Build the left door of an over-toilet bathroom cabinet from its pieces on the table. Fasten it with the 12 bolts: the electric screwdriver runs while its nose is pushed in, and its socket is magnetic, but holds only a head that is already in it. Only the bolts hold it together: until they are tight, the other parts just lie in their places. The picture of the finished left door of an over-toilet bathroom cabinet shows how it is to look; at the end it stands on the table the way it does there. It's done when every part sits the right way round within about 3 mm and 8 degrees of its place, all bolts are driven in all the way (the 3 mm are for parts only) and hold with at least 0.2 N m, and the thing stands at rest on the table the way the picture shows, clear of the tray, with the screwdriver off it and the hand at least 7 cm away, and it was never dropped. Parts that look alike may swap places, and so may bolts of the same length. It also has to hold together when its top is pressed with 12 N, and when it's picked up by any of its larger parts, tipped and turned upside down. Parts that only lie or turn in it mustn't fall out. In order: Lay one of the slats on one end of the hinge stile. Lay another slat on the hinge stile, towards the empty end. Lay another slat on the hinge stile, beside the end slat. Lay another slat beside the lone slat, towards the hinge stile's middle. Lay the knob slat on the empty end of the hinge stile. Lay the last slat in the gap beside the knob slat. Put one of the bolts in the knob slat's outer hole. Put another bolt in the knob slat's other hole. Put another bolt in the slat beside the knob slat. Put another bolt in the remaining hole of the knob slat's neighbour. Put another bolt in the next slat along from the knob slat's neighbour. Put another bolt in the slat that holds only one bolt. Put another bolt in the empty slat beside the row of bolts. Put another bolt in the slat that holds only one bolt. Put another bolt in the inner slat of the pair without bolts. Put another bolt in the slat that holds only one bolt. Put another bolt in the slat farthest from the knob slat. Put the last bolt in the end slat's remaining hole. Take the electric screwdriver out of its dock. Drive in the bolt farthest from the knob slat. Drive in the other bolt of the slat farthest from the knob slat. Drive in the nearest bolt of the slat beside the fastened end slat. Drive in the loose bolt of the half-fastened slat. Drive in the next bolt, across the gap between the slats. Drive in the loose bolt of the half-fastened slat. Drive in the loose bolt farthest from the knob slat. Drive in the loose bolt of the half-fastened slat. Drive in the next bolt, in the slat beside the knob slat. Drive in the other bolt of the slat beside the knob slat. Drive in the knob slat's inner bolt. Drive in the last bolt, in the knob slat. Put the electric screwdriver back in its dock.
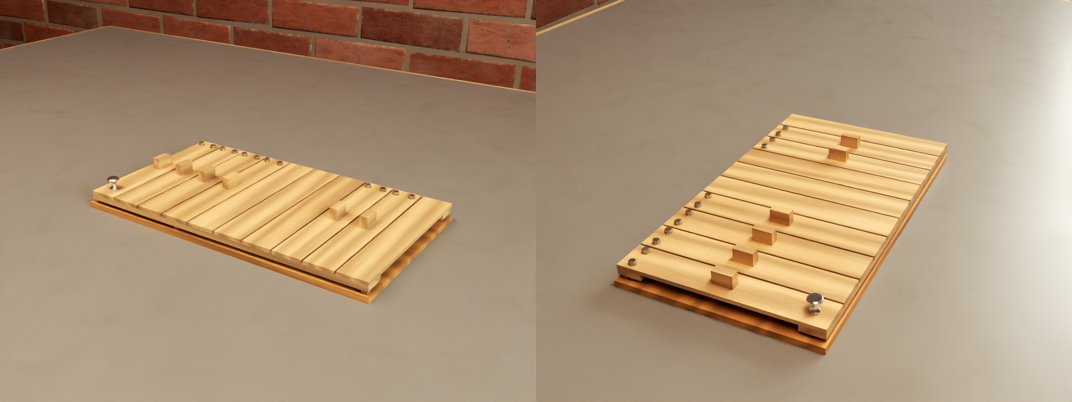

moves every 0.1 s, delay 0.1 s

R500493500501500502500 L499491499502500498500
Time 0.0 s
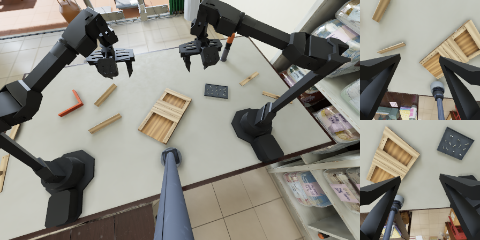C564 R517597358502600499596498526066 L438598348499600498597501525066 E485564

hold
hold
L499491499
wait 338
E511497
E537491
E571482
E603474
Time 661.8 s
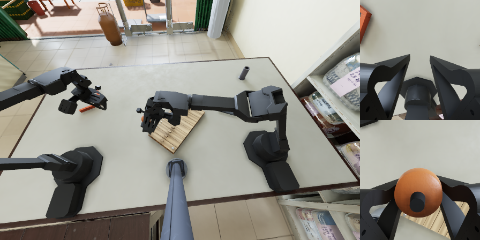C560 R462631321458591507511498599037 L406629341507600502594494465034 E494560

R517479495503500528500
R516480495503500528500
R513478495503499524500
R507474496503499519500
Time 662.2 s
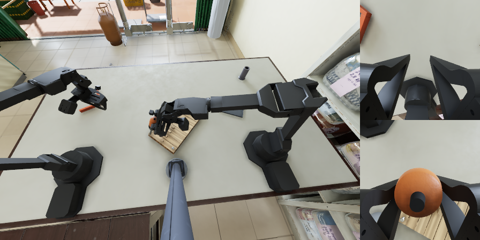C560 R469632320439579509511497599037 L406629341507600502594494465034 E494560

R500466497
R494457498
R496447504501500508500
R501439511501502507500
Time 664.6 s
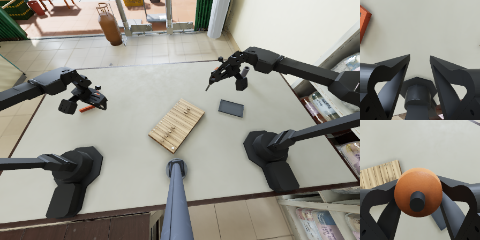C560 R546613381468586541576497565037 L406629341507600502594494465034 E494560

R555481550499519499500
R555480550499519499500
R556480550499519500500
R556480550499518500500
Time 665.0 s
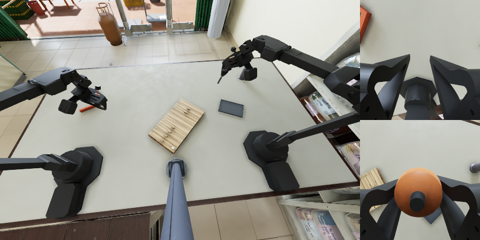C560 R563612395480588542588497547037 L406629341507600502594494465034 E494560

R556479550499517500500
R557478549500517500500
R557478548500516500500
R557479548500516500500
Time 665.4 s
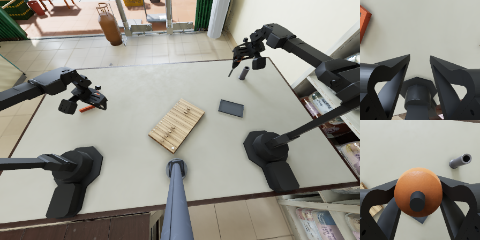C560 R581610409490591541596498529037 L406629341507600502594494465034 E494560

R557479548499515500500
R557479548499514500500
R555479545499513500500
R552481542500512500500
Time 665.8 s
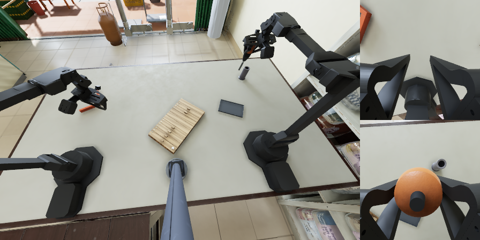C560 R599608423497593537599498513037 L406629341507600502594494465034 E494560

R544485535501509500500
R534491527501507500500
R522501518
R511511510502502500500
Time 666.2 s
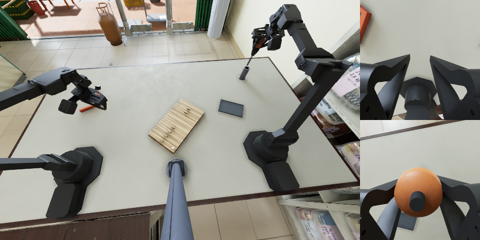C560 R613608435501594533600498501037 L406629341507600502594494465034 E494560

R504513505504500500500
R501512501505500500500
R500517500
R500522501504500500500
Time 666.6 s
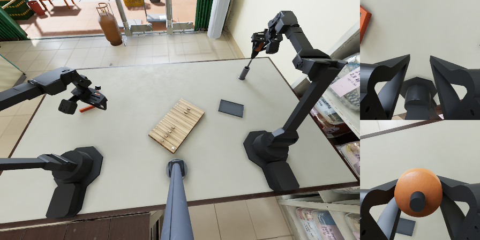C560 R616616437502595532600498499037 L406629341507600502594494465034 E494560

R500518502504501500500
R501510503
R501503503
R501498503
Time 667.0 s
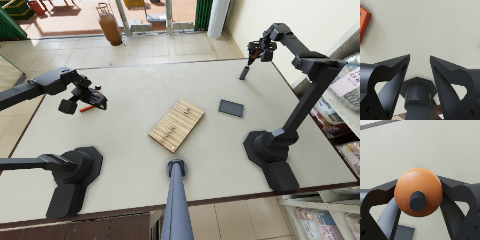C560 R616626436502595532600498499037 L406629341507600502594494465034 E494560

R501495503
hold
hold
hold
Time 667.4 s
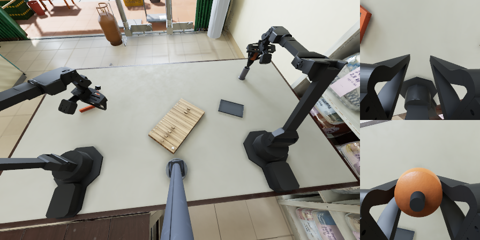C560 R616628436502595532600498499037 L406629341507600502594494465034 E494560

hold
R500489503503500500500
R498493502503499500500
R494498502503498500500
R494502503
R493503503
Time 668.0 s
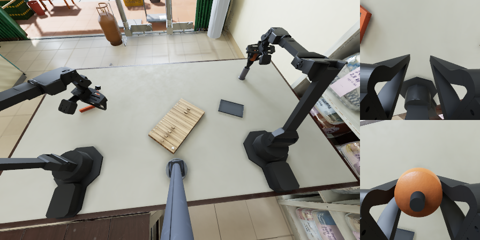C560 R616630436502595532600498499037 L406629341507600502594494465034 E494560

R494503503503498500500
R496501503
R497498504
R496496504
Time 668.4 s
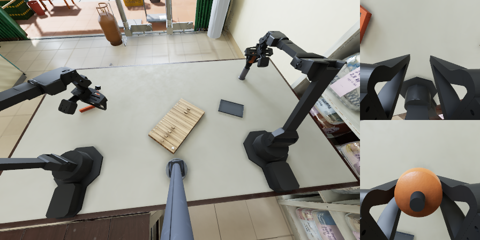C560 R615634436502595532600498500037 L406629341507600502594494465034 E494560

R496495505
hold
hold
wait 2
R496494505503499500524
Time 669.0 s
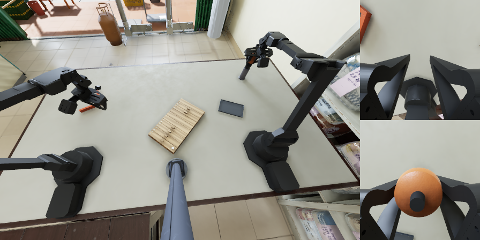C560 R615634436502595532600498500037 L406629341507600502594494465034 E494560

hold
hold
hold
R497492502
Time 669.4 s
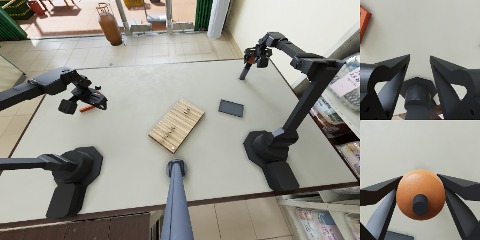C560 R615634436502595532600498501060 L406629341507600502594494465034 E494560

R497487491
R497482478503500500500
R497475462
R497468453
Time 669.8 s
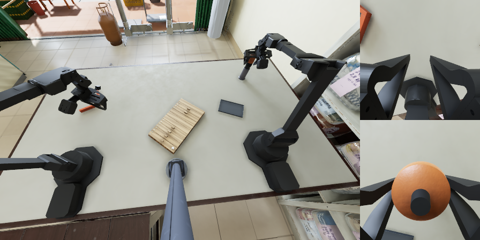C560 R615636434502595531600498501061 L406629341507600502594494465034 E494560

R497469452
R497471456
R497475466
R498478476503500500500
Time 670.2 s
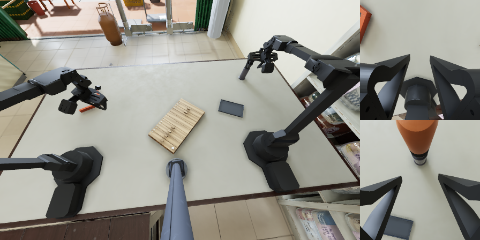C560 R615630419502595532600498501061 L406629341507600502594494465034 E494560

R498482486
R498484492
R498486496
hold
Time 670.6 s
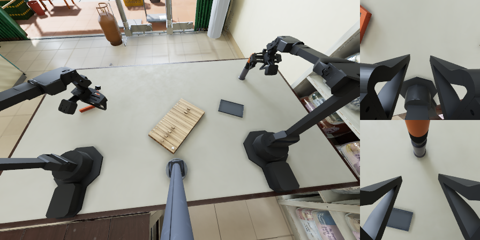C560 R614628413502595532600498501061 L406629341507600502594494465034 E494560

hold
hold
hold
hold
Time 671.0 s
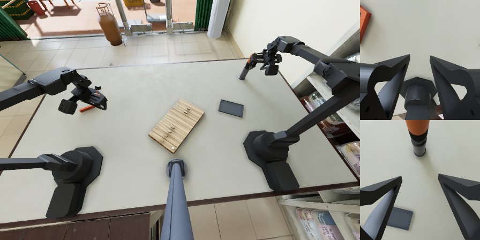C560 R614628412502595532600498501061 L406629341507600502594494465034 E494560

hold
hold
hold
hold
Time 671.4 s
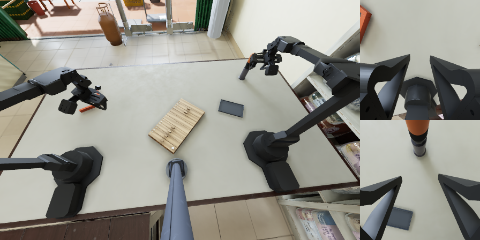C560 R614628412502595532600498501061 L406629341507600502594494465034 E494560

done
